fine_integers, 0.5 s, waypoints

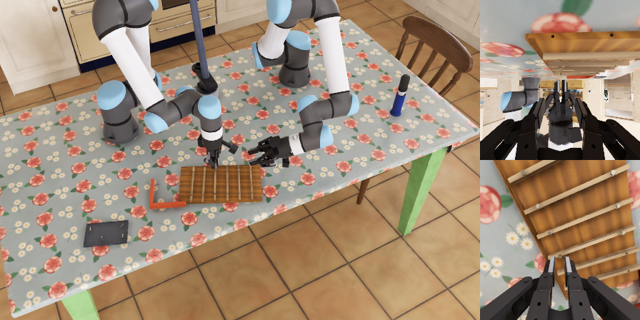R 451 -153 826, 1 0 -100, 70 -71 1, 14. L 512 -17 853, -39 -84 -37, 90 -43 1, 48. Camera 1603 -565 2151, -62 28 -73, 42 91 -1
45105,-15303,82573,29015,11955,196,1403,51157,-1668,85252,18582,11745,-12493,4779

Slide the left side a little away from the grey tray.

45173,-15308,85994,29011,11974,159,1400,51152,-1682,85268,18586,11736,-12502,4779
